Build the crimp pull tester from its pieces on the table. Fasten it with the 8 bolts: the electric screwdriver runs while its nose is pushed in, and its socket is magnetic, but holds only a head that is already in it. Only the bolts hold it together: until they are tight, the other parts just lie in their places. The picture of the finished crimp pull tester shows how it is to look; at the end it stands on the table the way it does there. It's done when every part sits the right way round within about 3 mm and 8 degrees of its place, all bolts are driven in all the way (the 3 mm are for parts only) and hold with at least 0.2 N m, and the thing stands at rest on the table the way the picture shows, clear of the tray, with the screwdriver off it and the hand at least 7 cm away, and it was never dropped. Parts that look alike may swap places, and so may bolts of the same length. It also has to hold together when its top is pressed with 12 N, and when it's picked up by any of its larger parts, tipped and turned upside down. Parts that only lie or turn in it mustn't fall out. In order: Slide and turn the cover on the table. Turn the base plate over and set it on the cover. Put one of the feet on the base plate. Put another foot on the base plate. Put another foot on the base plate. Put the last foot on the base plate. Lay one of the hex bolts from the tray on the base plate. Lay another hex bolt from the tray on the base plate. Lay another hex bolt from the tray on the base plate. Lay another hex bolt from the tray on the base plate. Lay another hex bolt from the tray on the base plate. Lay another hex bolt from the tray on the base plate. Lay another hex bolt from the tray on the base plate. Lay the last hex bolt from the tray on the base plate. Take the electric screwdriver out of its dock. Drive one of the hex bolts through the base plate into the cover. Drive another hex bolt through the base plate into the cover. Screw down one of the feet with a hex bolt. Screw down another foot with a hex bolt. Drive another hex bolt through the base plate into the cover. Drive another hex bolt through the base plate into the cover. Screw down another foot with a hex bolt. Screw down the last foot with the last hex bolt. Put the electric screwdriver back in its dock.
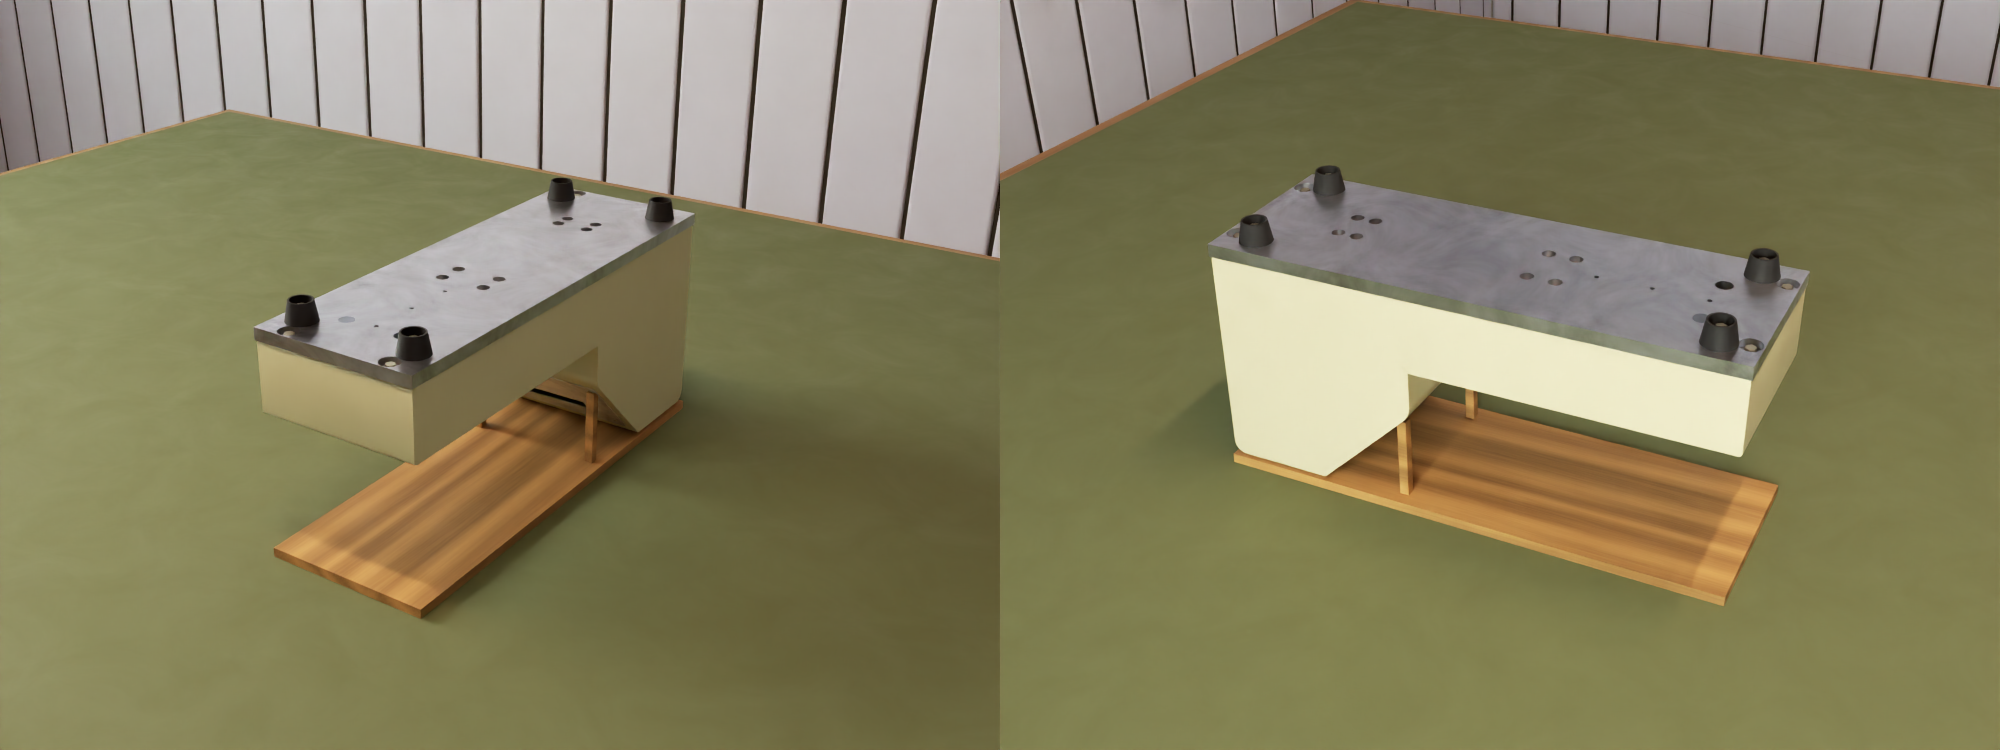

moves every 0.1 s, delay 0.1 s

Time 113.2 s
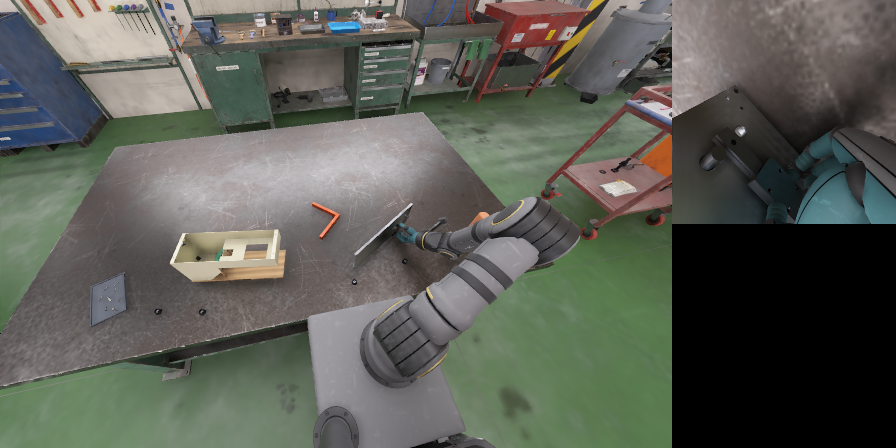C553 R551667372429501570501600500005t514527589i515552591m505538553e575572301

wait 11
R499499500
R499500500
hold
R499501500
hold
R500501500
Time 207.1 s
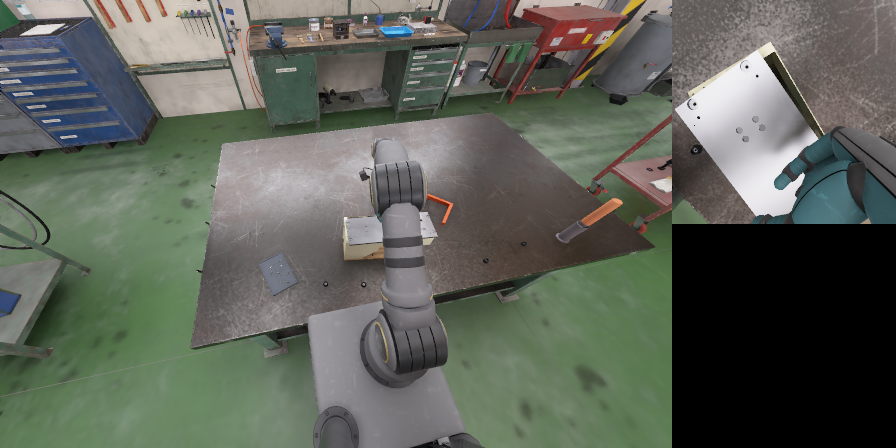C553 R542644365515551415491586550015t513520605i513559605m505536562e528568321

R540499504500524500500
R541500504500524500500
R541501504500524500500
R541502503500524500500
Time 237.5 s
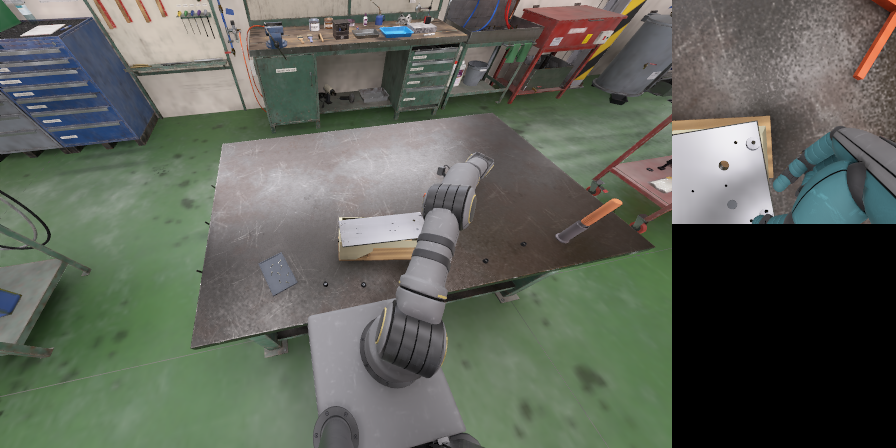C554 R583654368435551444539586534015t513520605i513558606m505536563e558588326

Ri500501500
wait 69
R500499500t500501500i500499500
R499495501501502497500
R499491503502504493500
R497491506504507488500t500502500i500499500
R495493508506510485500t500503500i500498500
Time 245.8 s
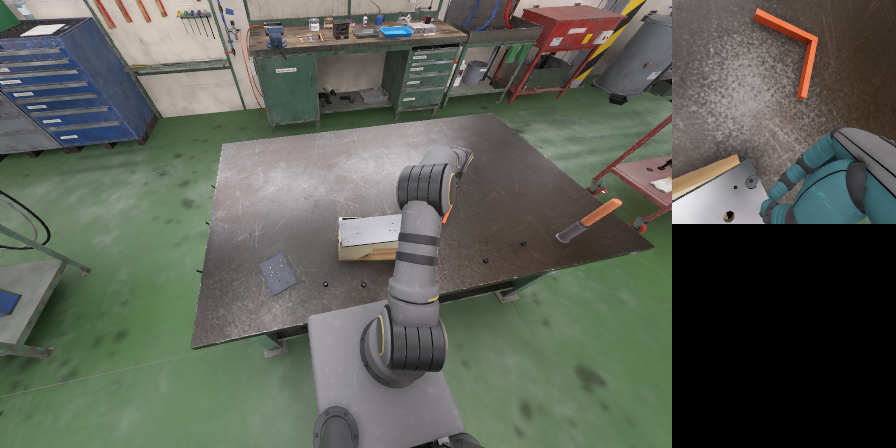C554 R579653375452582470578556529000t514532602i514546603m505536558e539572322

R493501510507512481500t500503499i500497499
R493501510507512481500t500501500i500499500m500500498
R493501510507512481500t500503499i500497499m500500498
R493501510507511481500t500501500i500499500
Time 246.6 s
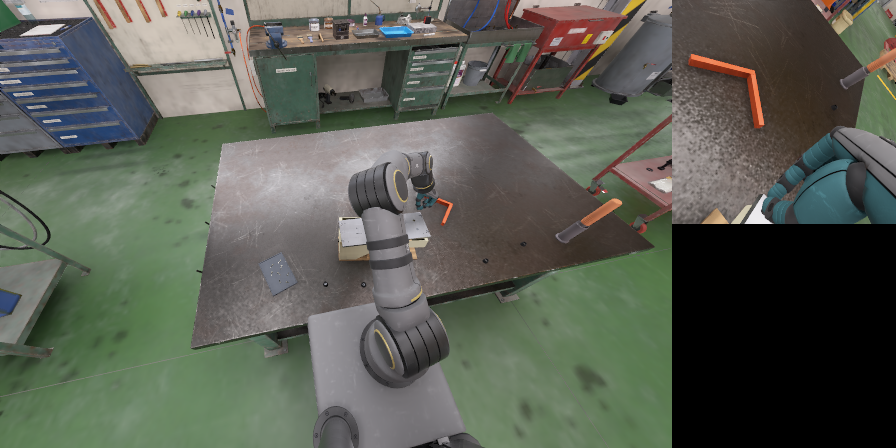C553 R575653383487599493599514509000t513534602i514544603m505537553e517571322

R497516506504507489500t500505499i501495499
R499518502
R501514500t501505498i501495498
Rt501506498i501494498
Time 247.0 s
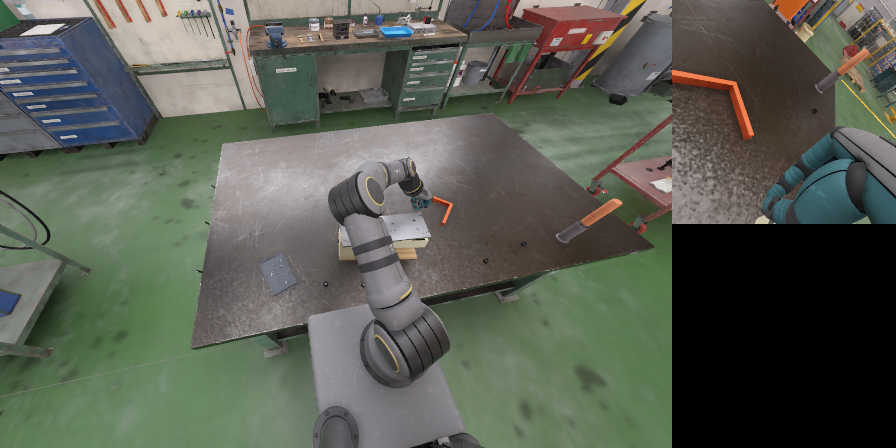C553 R574657385501600499600499501000t513535603i514544604m505538553e509579323

R500503500t499496502i499504502m500499510
hold
Ri499504501
hold
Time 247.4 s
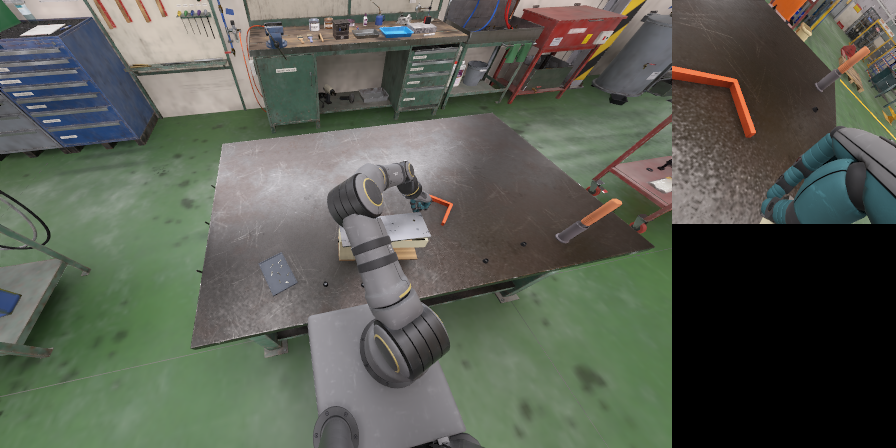C553 R574660385501600499600499500000t513532604i514546605m505536560e509580324

hold
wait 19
R501500497
R501499495
R501499493
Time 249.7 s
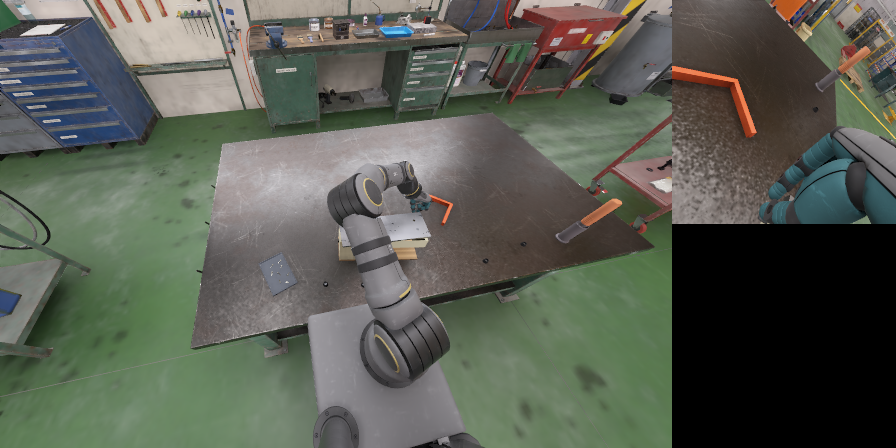C553 R574660385501600499600499500000t512531605i513548605m505537563e509580324

R500499493
R500500493
R500500493
R501500494
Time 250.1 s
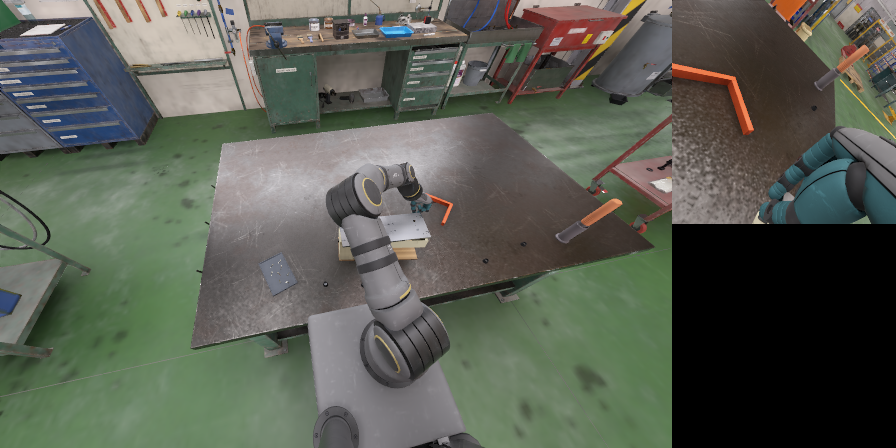C553 R574660383501600499600499501000t512531605i513548605m505537563e508578323

R501499496
R500500497
R500500497
Rt500500499
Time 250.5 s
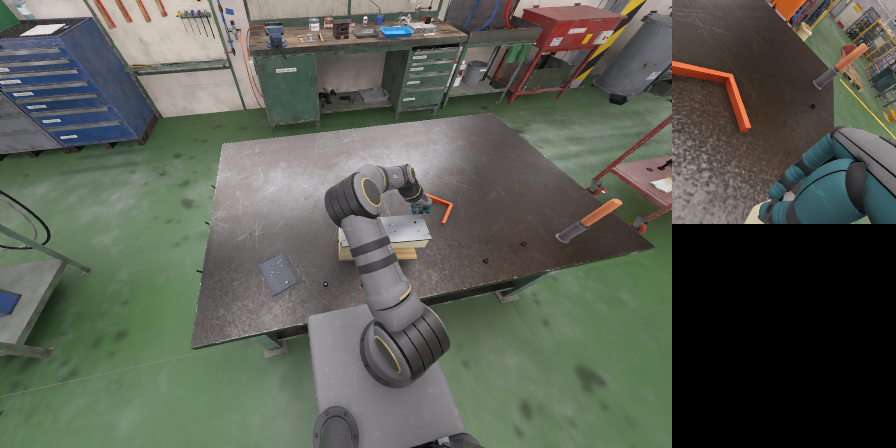C553 R574660381501600499600499500000t512531605i513548605m505537563e508578322

R500500498i500499500
hold
hold
Rt500500501
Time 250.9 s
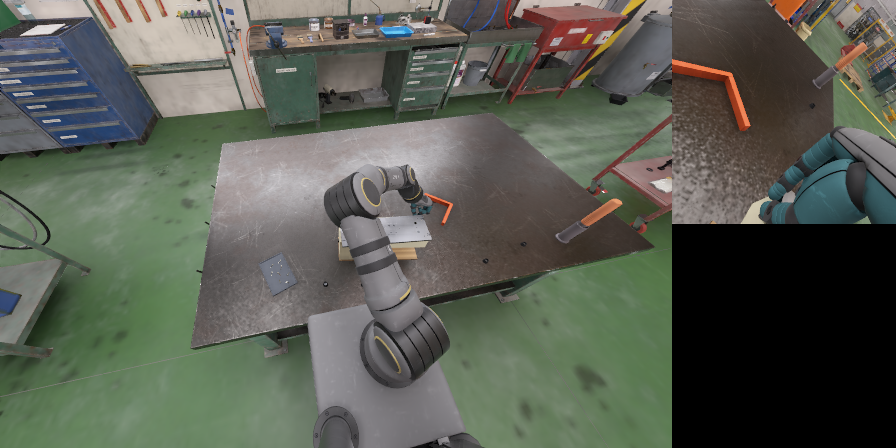C553 R574660380501600499600499500000t513531604i513547605m505537563e507577322

hold
Ri500501500
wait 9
Rt500499499
hold
Rt499499499
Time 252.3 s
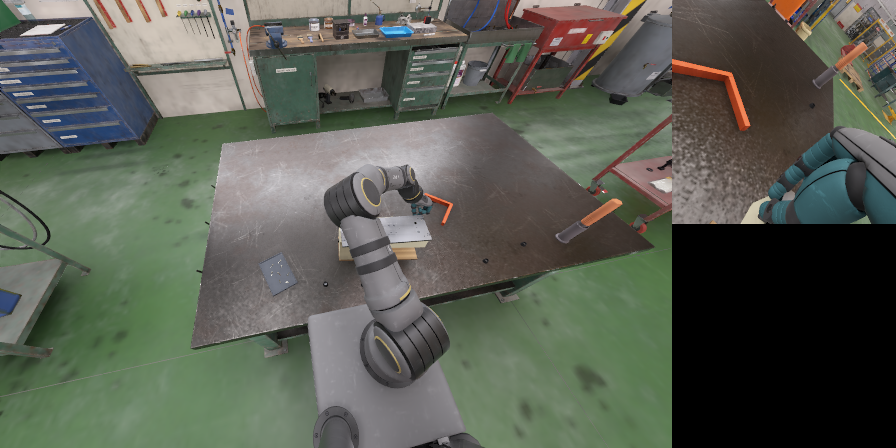C553 R574660380501600499600499500000t513531604i514548605m505537563e507577322

hold
Ri500499499
Rt501504499i501495498m500500499
Rt501508498i502491497m500500497
Rt501509497i502491497
Rm500500497
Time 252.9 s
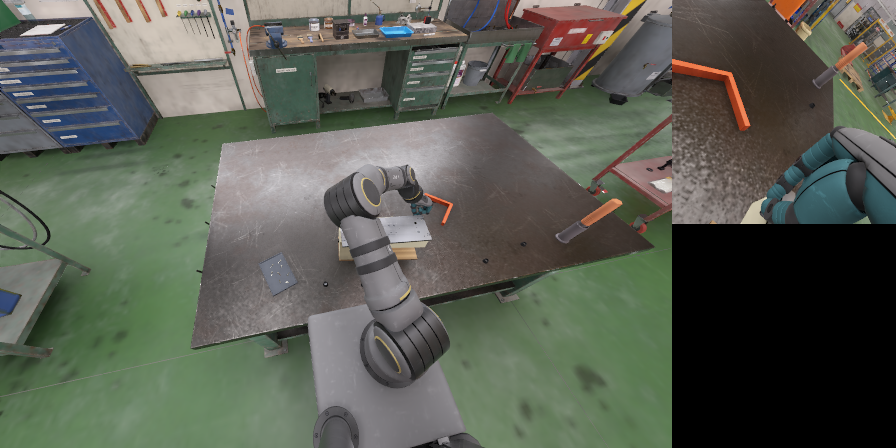C553 R574660380501600499600499500000t513534603i515543604m505537561e507577322

Rm500500497
hold
Rm500500497
hold
Rm500500497
hold
Rm500500498
Rm500501498
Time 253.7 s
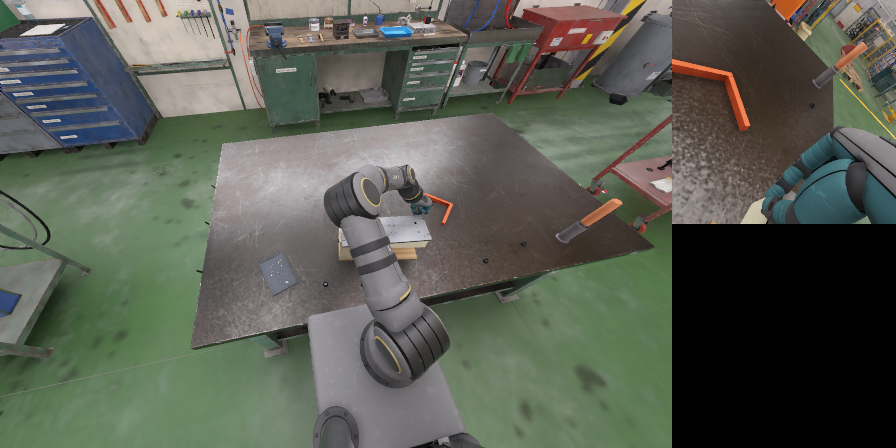C553 R574660380501600499600499500000t513534603i515543604m505537554e507577322

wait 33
R501499501
R501497504
R501494507
R500488508
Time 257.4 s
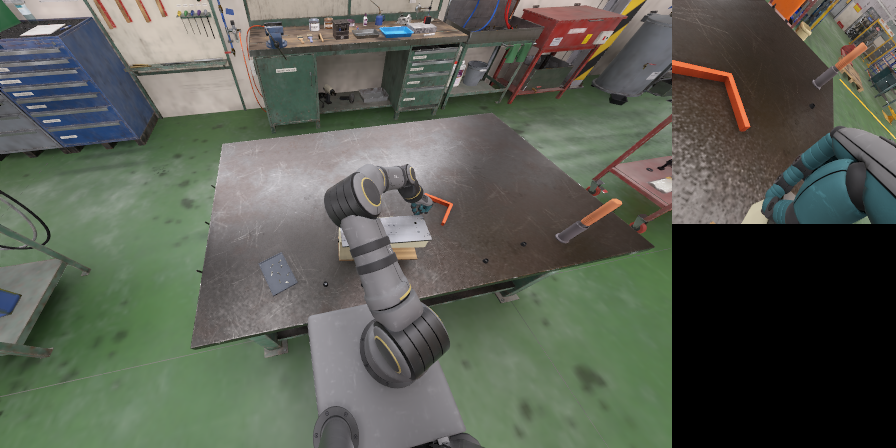C553 R574659381501600499600499500000t513534603i515543604m505538553e507577322

R500483507
R500485504
R500491502
hold
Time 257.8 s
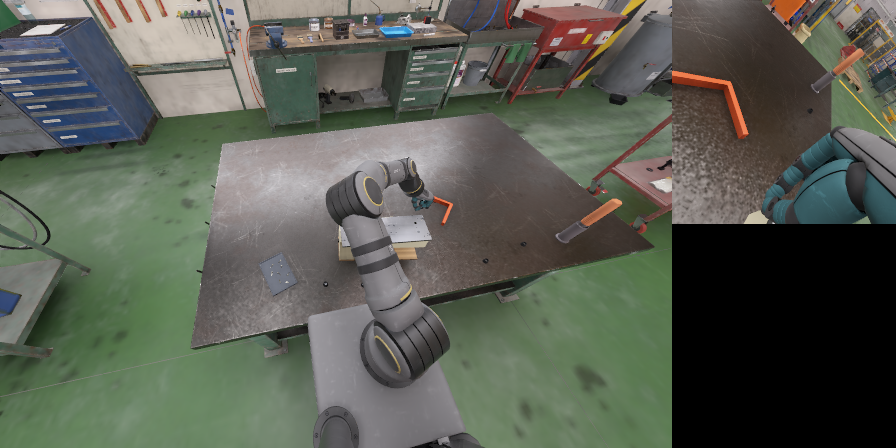C553 R574655383501600499600499500000t513534603i515543604m505538553e508576322

hold
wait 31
R497494499498498500500
R493485497495495501500
R487477495492490502500
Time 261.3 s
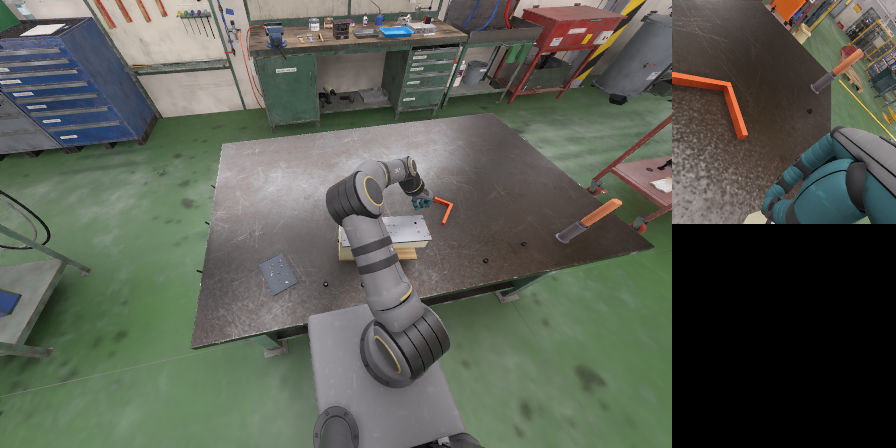C553 R574654383501600498600499501000t513534603i515543604m505538553e508576322

R482473493489486502500
R477474491486484503500
R475475491485483503500
R474477492484483503500
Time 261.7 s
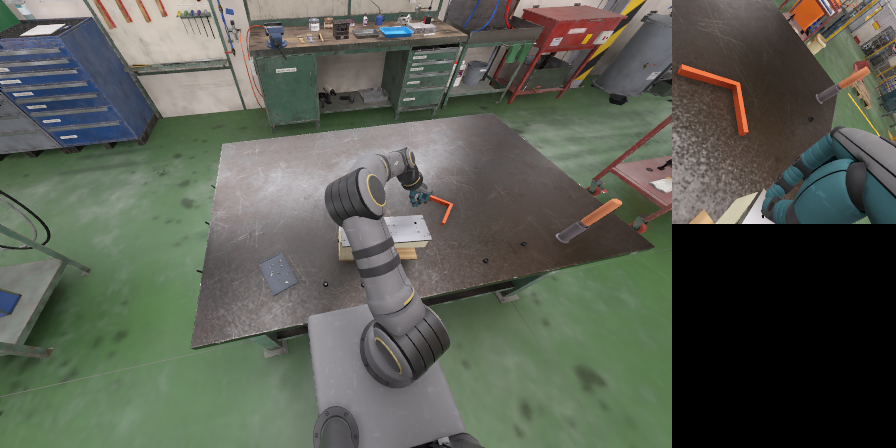C553 R569646381500599488599502514000t513534603i515543604m505538553e508570317

R474480492485482503500
R475482492485482503500
R476485491485482503500
R476486491485482503500
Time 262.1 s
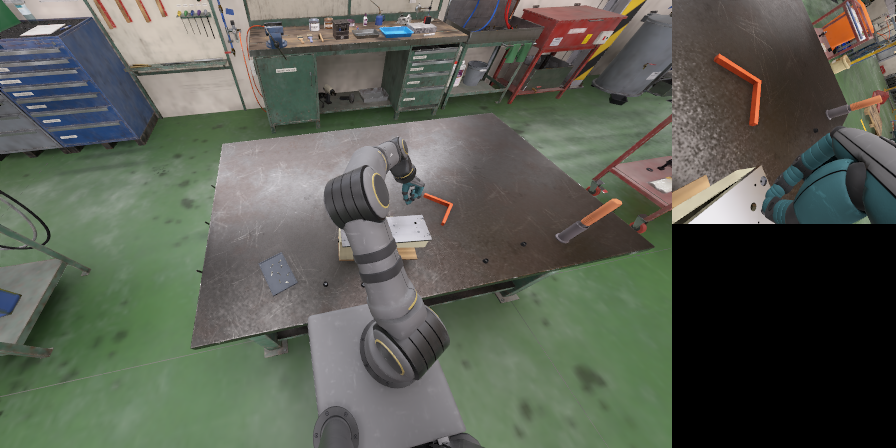C553 R559639377501595469593510535000t513534603i515543604m505538553e508564312

R476487490485482503500
R476488490485481503500
R476490490485481503500
R477491490486481503500
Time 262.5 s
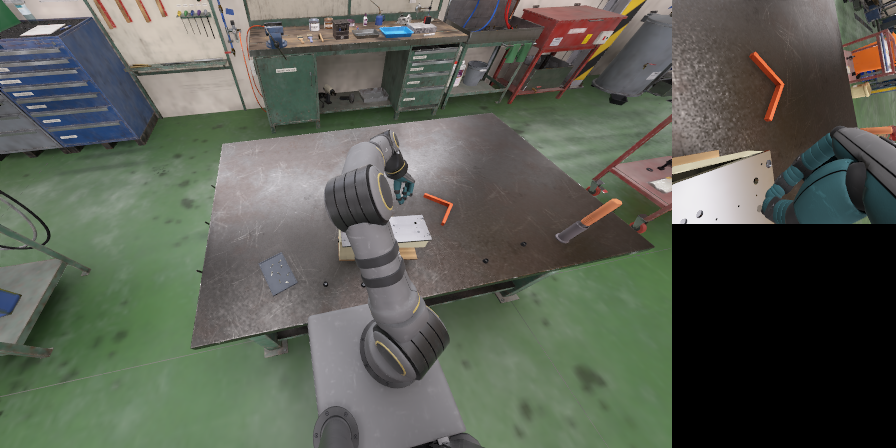C553 R553635374505590456585519549000t513534603i515543604m505538553e508562309

R478493490486481503500
R478493489486481503500
R477494489486481503500
R478494489486481503500
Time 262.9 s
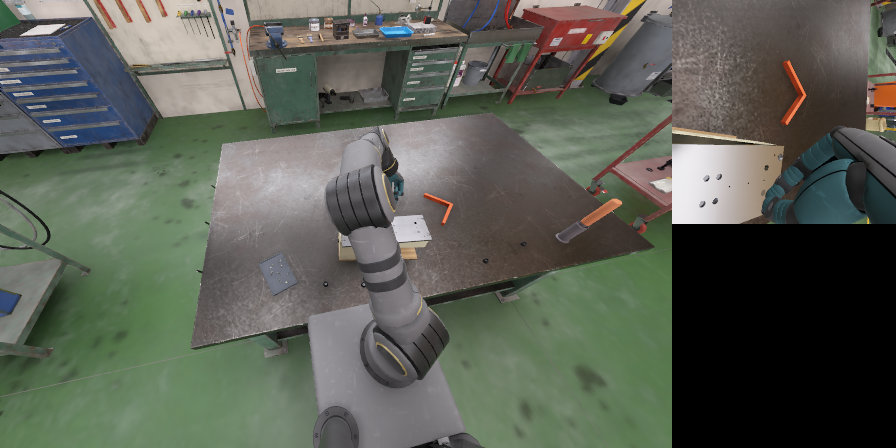C553 R545631369515581443570532564000t513534603i515543604m505538553e508559305

R479495489487481503500
R480496489487481503500
R480497489487481503500
R481498489487481502500
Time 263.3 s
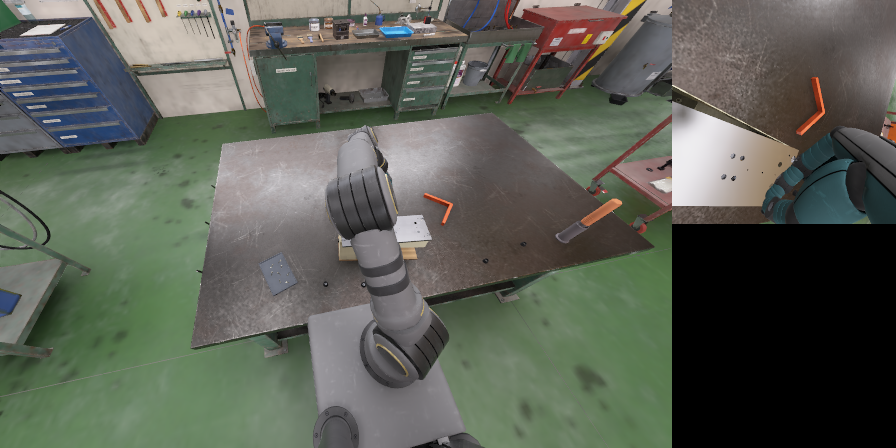C553 R539629366524574437556543571000t513534603i515543604m505538553e508558303

R481499490487480502500
R482499489487480502500
R481499489487480503500
R481500489488480503500
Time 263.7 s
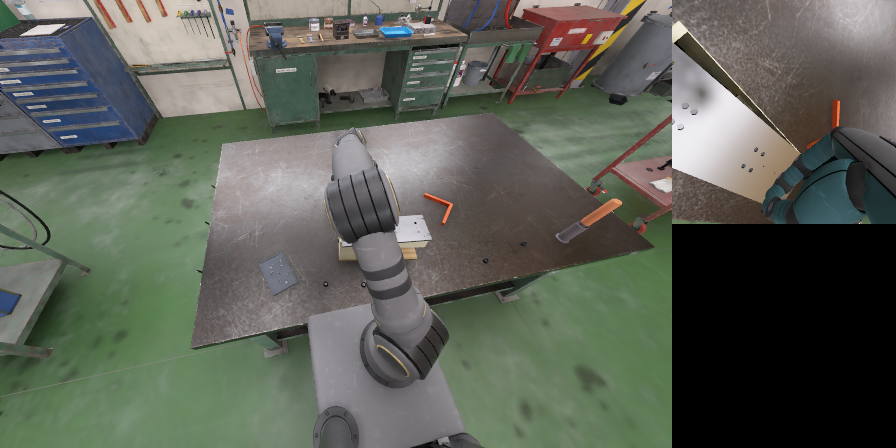C553 R533629363537565434538554575000t513534603i515543604m505538553e508556301

R482502490488480502500e495500494
R482504490488480502500
R482504490488480502500
R482504490488480502500
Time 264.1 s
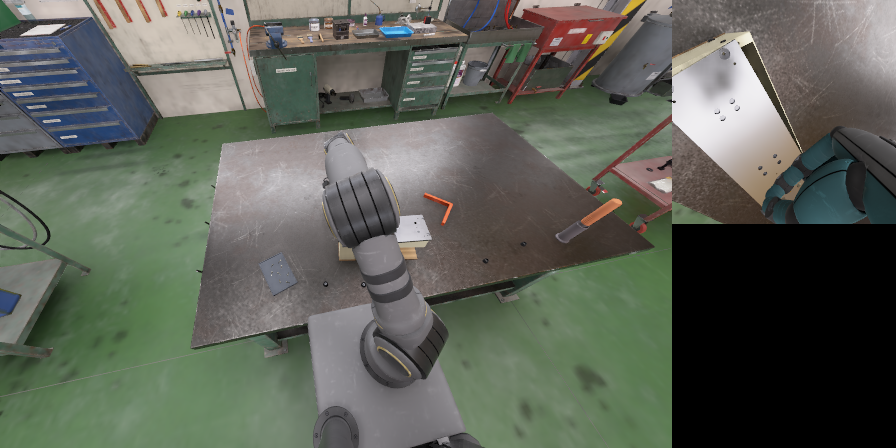C553 R527629359552556436517567572000t513534603i515543604m505538553e507556299

R483505490488480501500
R483506490488480501500
R483507491488480501500
R483508491489479502500
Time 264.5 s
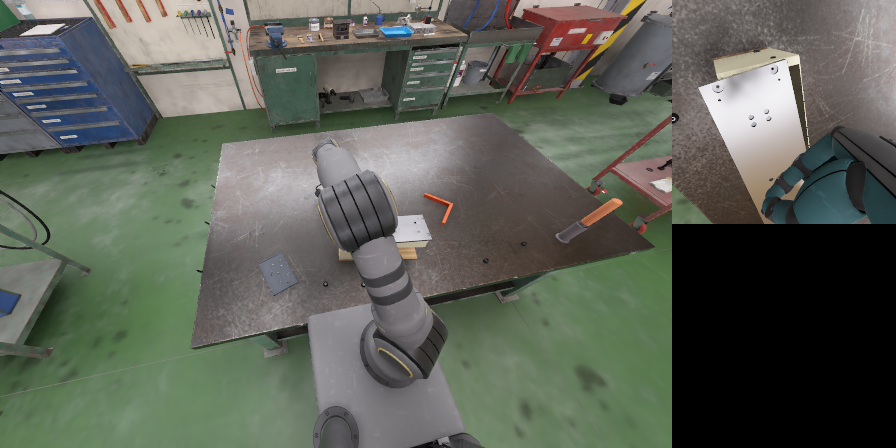C553 R522630356564550441503575566000t513534603i515543604m505538553e506556298

R483510492489479502500
R484511491489479501500
R484512491489479501500
R484513491489479501500
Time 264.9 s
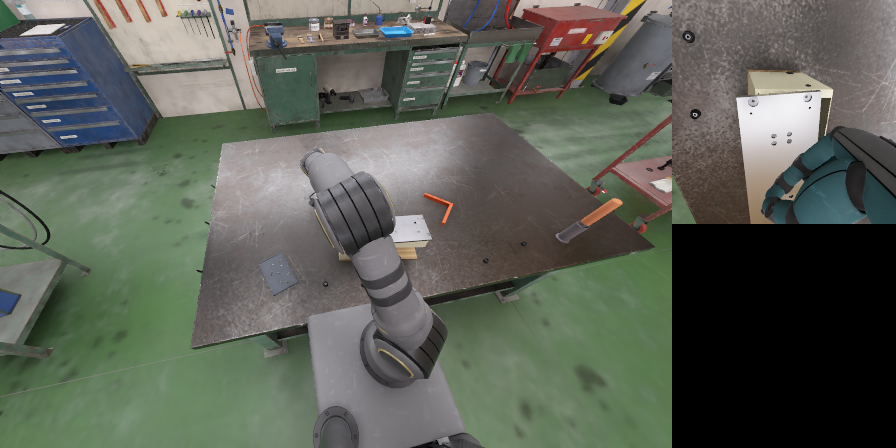C553 R517633354576544452487583555000t513534603i515543604m505538553e505556297

R484513492490479501500i500495498
R484515492490479501500t500496502i499506502m500499509
R484517493490479500500t499495502i498507502
R484520493490479500500t499495501
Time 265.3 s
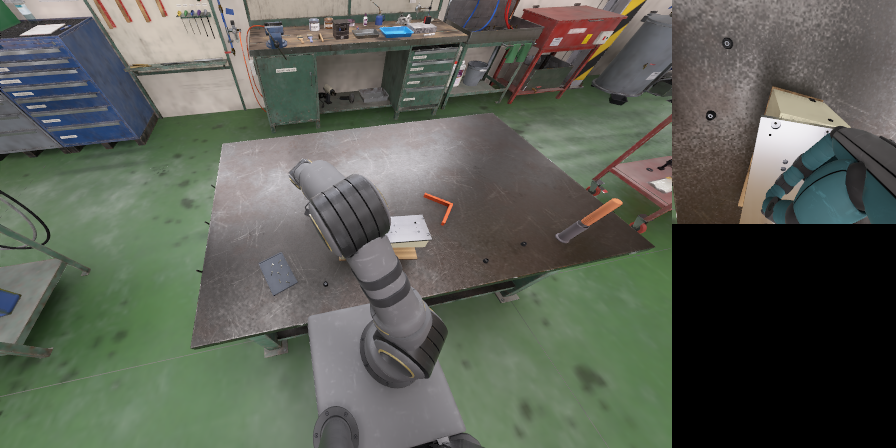C553 R511637352586540467475588540000t513534603i515543604m505537554e503556297

R484522493490479500500t500498500i499502500
R485524492490479500500t500495500i499504500
R486527492490479500500t500498500i500502500
R485529492490479500500t500494500i499506500
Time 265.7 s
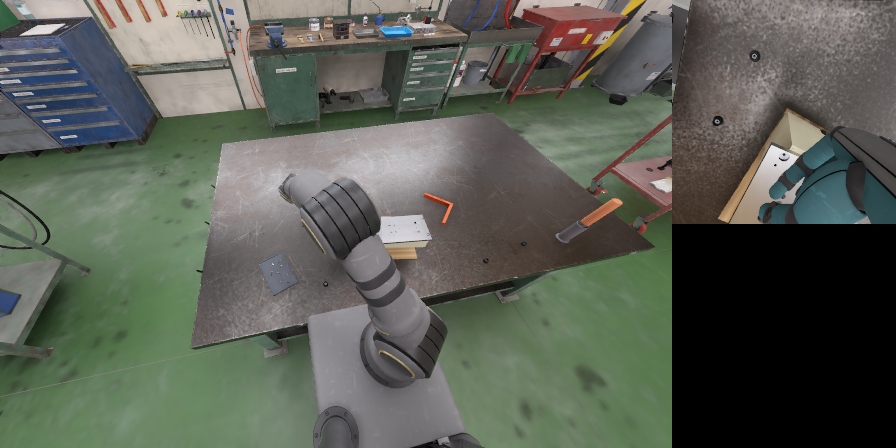C553 R505645350592536486467592520003t513528604i513550605m505537562e500559298

R485530493490479500500t500497500i500504500
R485528494491480500500t500494500i499506500
R488525495493483500500t500495500i500505500
R492518496495488500500i500504500
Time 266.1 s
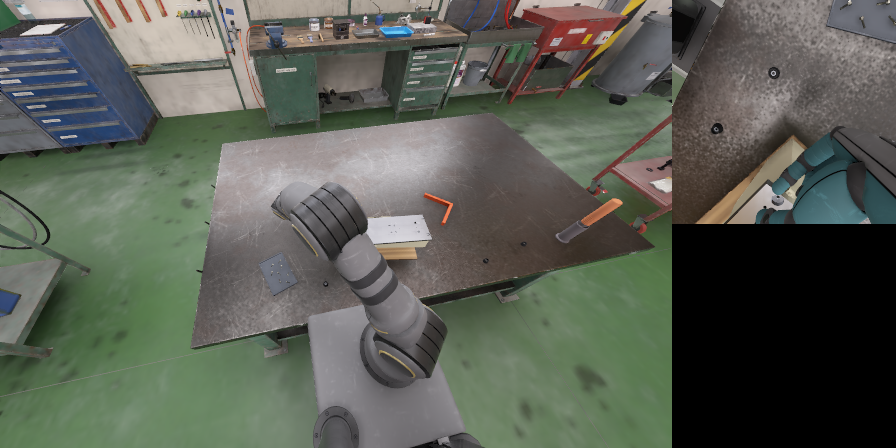C553 R501653349594535502465594504009t512524604i513554605m505537562e496562299

hold
hold
hold
hold
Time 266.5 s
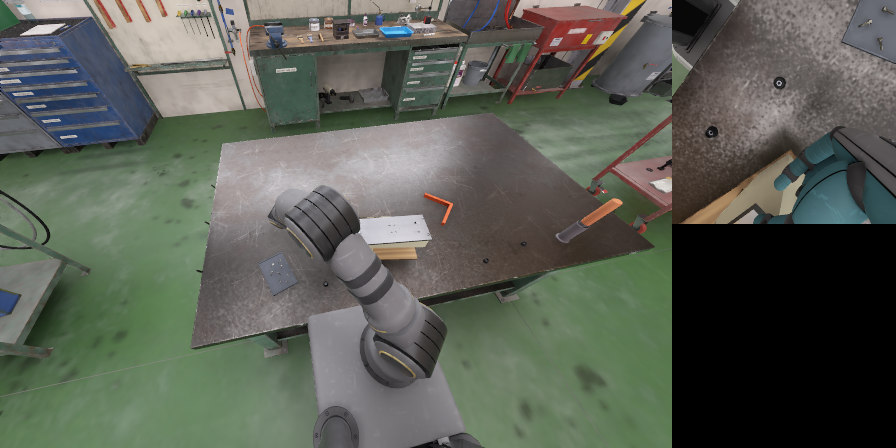C553 R499658348593535510465594496014t512521604i513558605m505537562e495564300

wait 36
R503500501
R507501502
R511502503
R514503503
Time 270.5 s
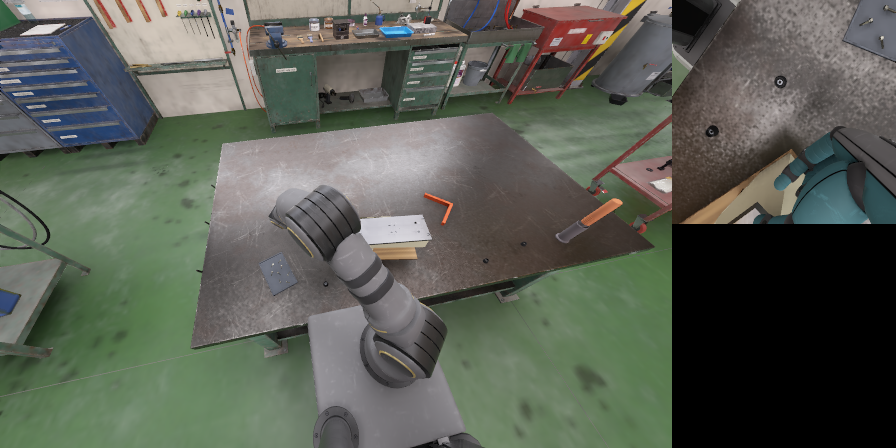C553 R500658348593535510465594496015t512520604i513558605m505537562e495564300

R515504503
R515503503
R516503503
R515503503
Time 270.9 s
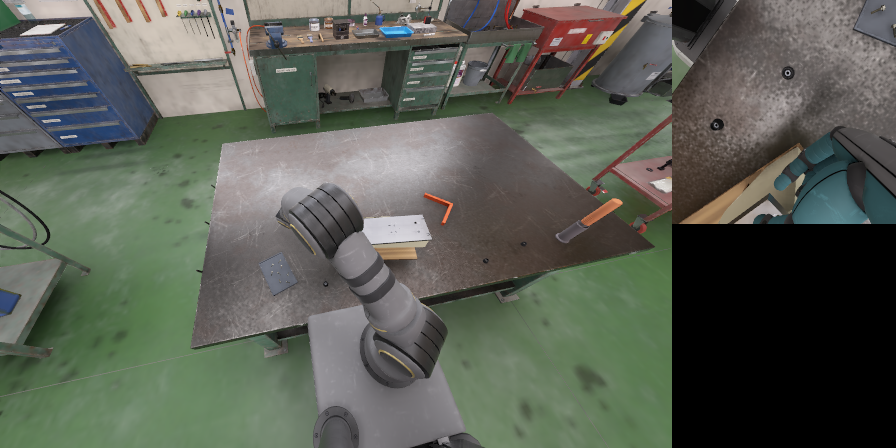C553 R505659349593535510465593496015t512520604i513558605m505537562e496563301

R513503502
hold
hold
hold
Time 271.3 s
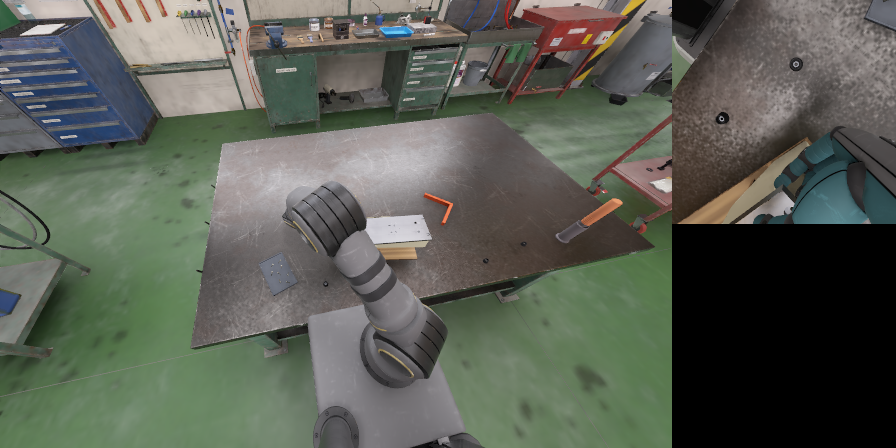C553 R508660349593535510465594496015t512520604i513558605m505537562e497563301

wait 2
Rt500502500i500497500
Rt500503500
Rt501508499i501492499m500500498
Rt501511498i501489497m500500497
Rt501507498i501493498
Rt501507498i501494498m500500497
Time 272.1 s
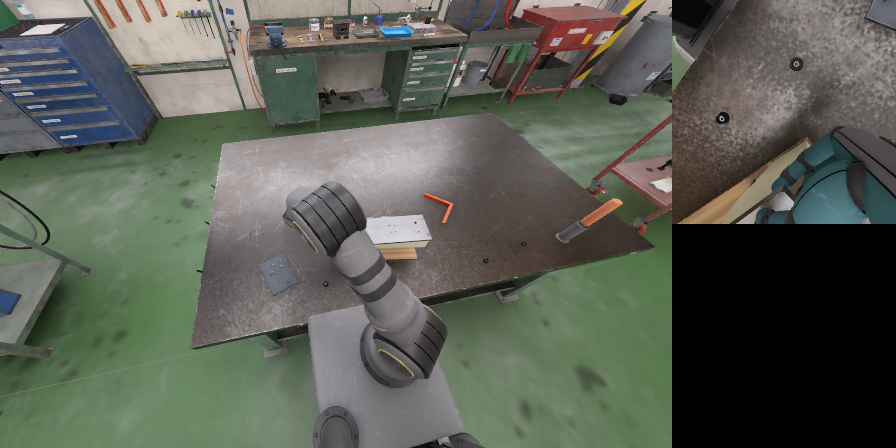C553 R508660349593535510465594496005t513527604i514551604m505537561e497563301

Rt500506499i500496499m500500497
Rt500505499
Rt500505499i500496499m500500497
Rt501506499i501495499
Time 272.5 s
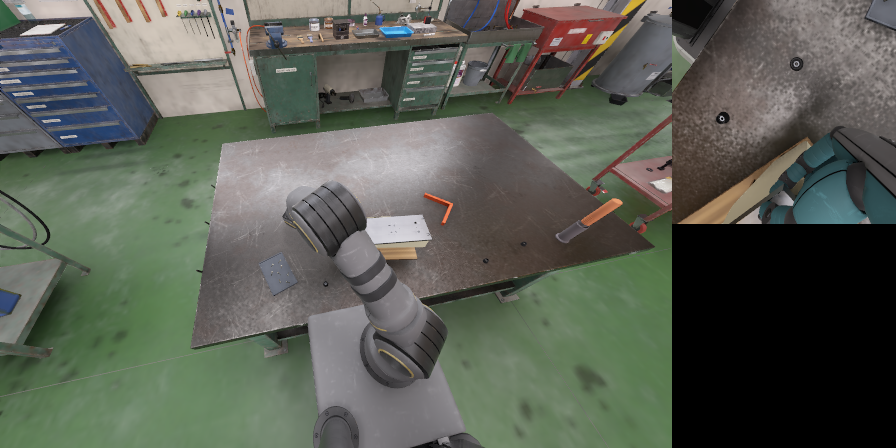C553 R508660349593535510465594496000t513530603i514547603m506537556e497563301

Rt501507498m500500498
Rm500500498
R501500501t501508498i501494498m500500498
Rm500501498
hold
Rt500508498
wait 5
R501499501
R501498501
R501496501
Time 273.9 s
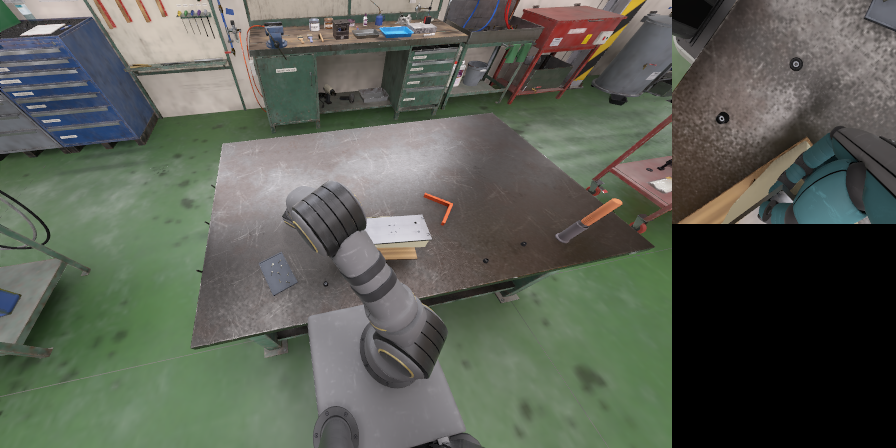C553 R508660350593535510465594496000t513531604i514547604m506538553e497563301

R501495501t500508497i501492497
R501493501i501491497
R500493501t500505498
R500494500
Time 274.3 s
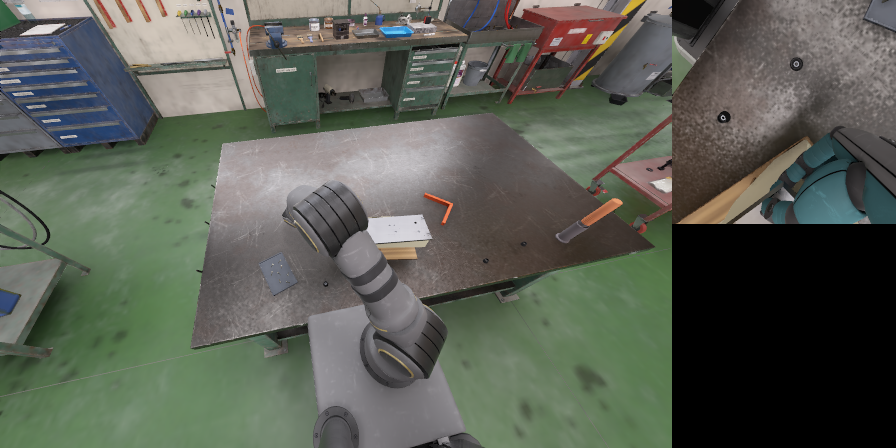C553 R508659349593535510465594496000t513533603i513549605m506538553e497562301

R501496500i502489496
R501496500
Ri502489496
hold
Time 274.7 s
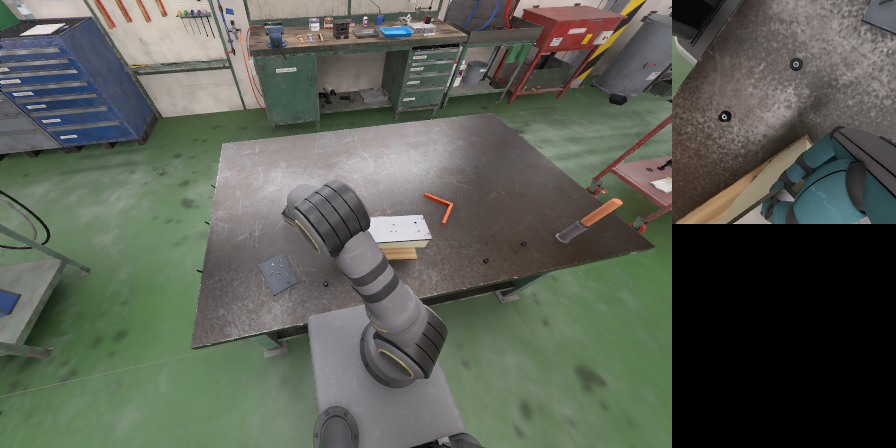C553 R508658349593535510465593496000t513533603i514549605m506538553e498562300

hold
R500499500
R499499502
R498499504
R498499506
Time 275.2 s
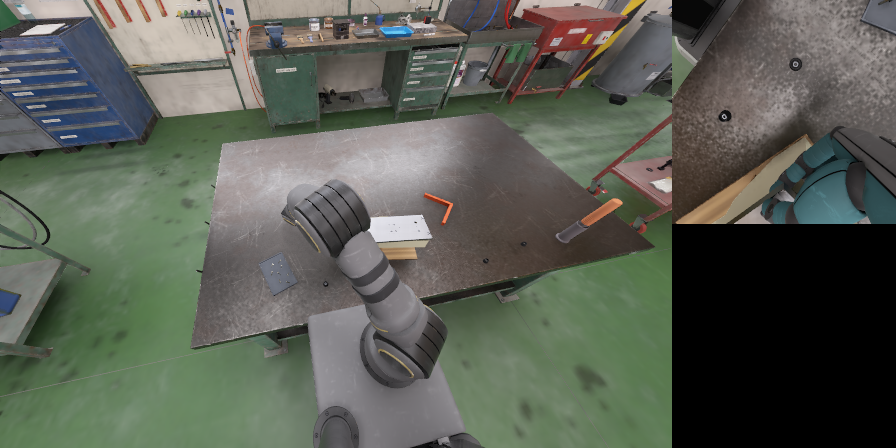C553 R507657350593535510465594496000t513533603i514549605m506538553e498562300

R497500506t501504499
hold
Ri502489496
hold
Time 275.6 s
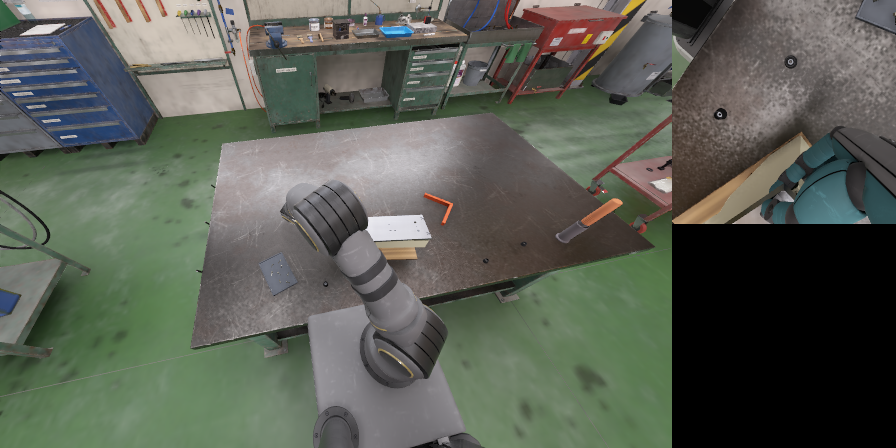C553 R507658351593535510465594496000t513533603i514549605m506538553e497563301

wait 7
Ri501489496
hold
hold
hold
hold
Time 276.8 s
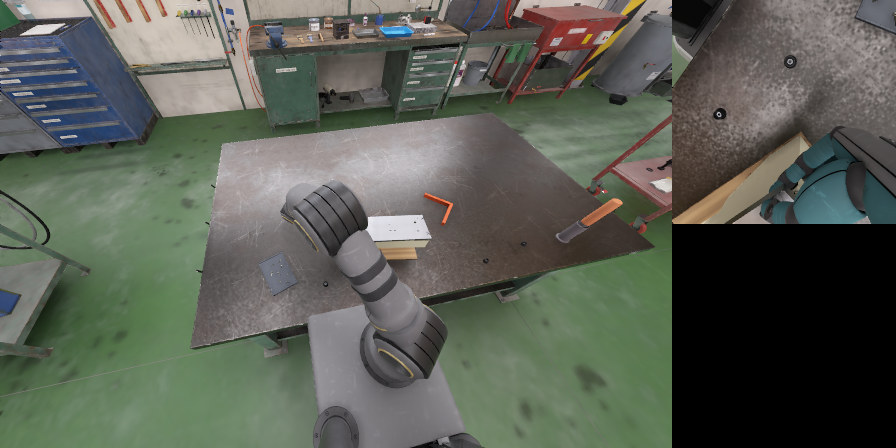C553 R507658351593535510465594496000t513532603i514549605m506538553e497563301

hold
hold
hold
Rt502505499
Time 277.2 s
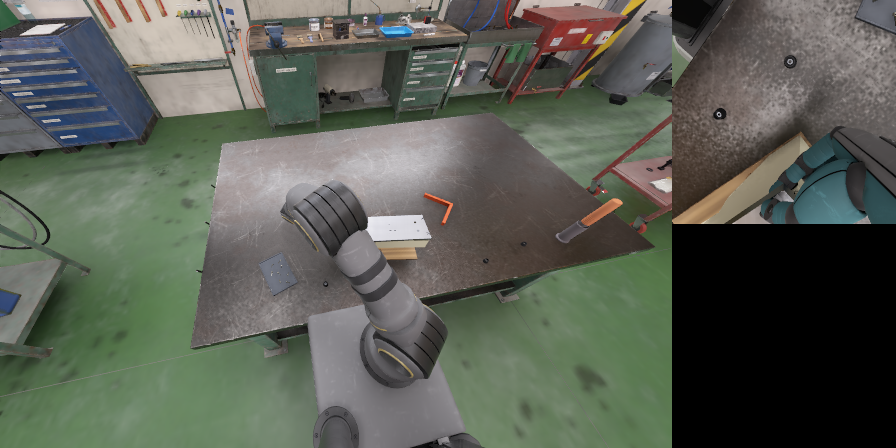C553 R507658351593535510465594496000t513532603i514549605m506538553e497563301

hold
hold
Rt501505498
hold
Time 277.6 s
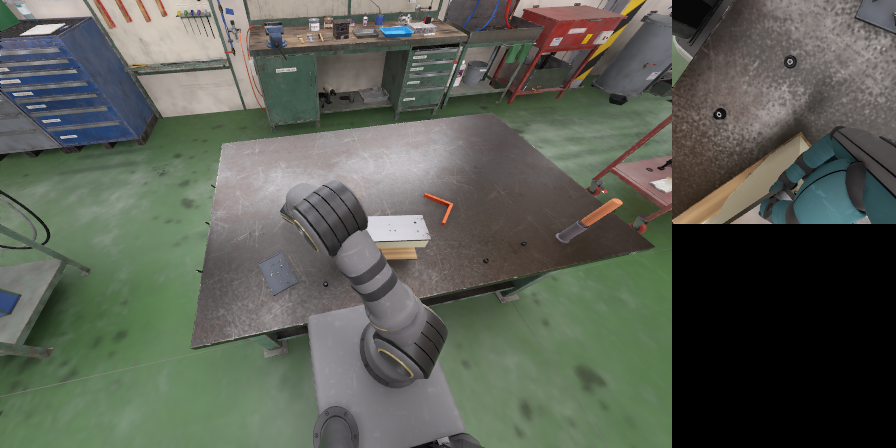C553 R506658351593535510465594496000t514533604i514549605m506538553e497563301

hold
hold
hold
hold
hold
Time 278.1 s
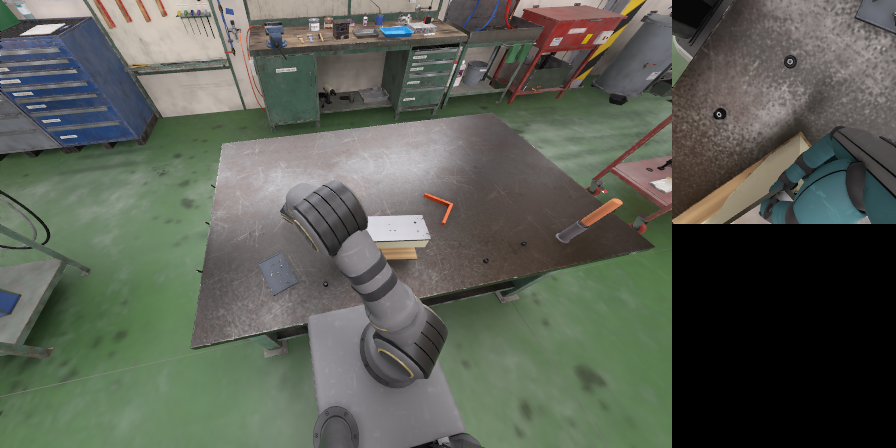C553 R507658351593535510465594496000t514533603i514549605m506538553e497563301

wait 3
Rt500504499
hold
Ri502488496
hold
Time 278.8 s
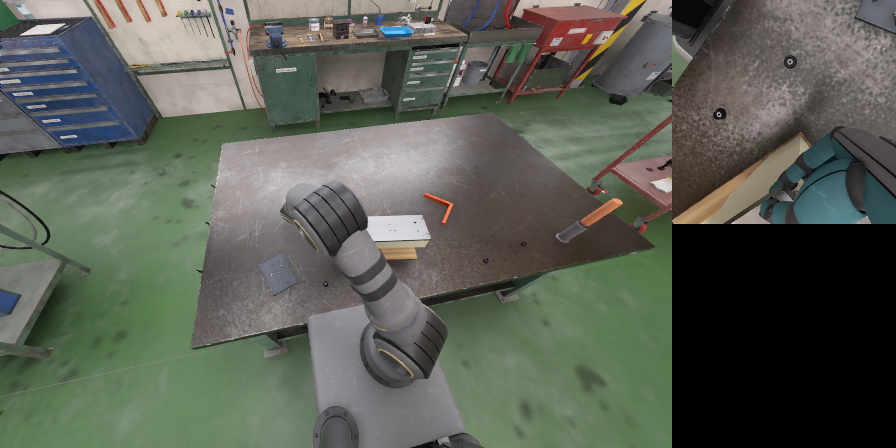C553 R506658351593535510465594496000t513532604i514548605m506538553e497563301

hold
hold
Rt501505498
hold
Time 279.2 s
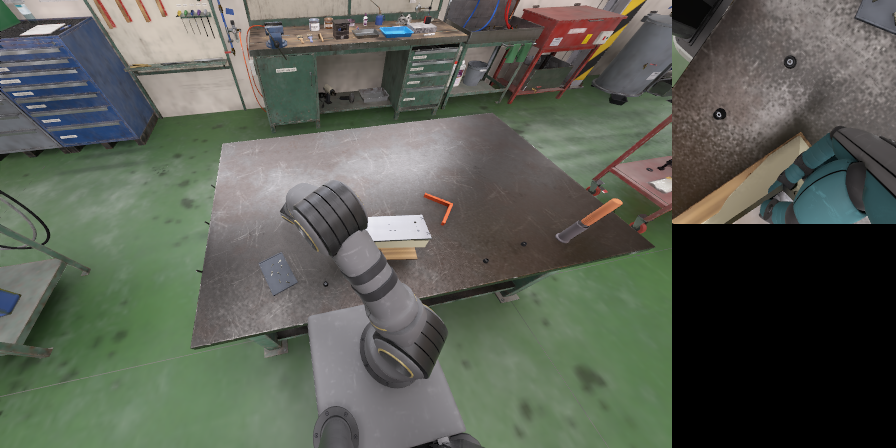C553 R506658351593535510465594496000t513532604i514548605m506538553e497563301

R501500500
R501501500
R501503501
R501504501
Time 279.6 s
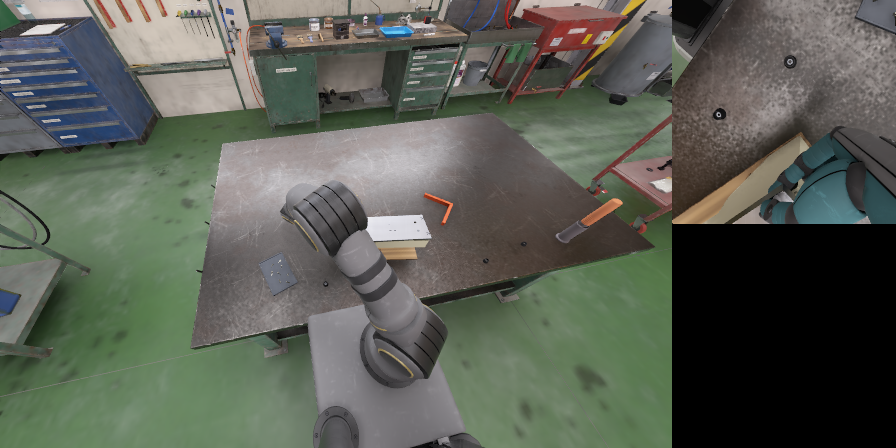C553 R507658351593535510465594496000t513532603i514548605m506538553e497563301

R500504501e495504500
R500503500
R500502500
hold
